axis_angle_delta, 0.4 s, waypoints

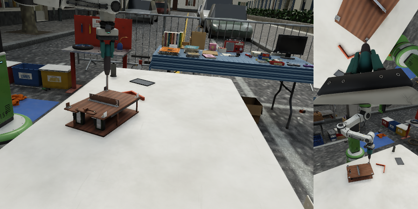R 675 -125 1021, 0 0 -100, -86 -51 0, 33. Base. Camera 1051 -1332 1266, -9 93 -36, 99 13 7

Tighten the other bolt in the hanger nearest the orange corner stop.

position: -0.1 0.1 0.0; rotation: 0.00 0.00 -1.00 24.4; gripper: 0.0
